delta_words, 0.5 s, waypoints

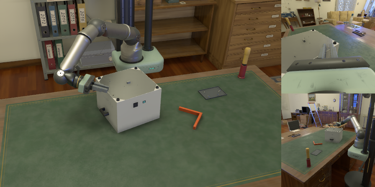R -151 840 1242, 97 19 -18, -16 -8 -98, 13. Base. Camera 1065, 1 57 82, 100 -2 0

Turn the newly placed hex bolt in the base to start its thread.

R right 3 up 1 tipaway 2 tipleft 8 open 7 B500500500
